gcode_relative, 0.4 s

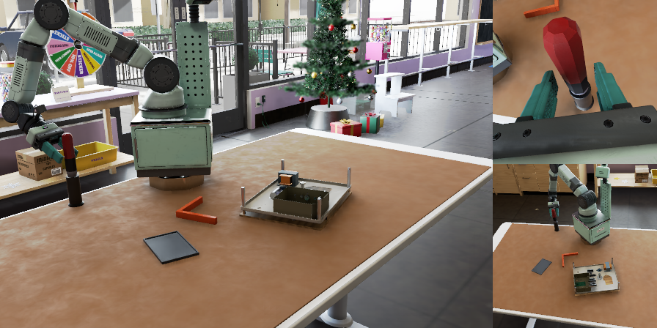R 176 -314 160, 42 72 -55, 87 -50 0, 50. Camera 1654 178 572, -95 4 -30, 5 100 -2

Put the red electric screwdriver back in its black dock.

G91 G1 X-14.7 Y-24.5 Z30.0
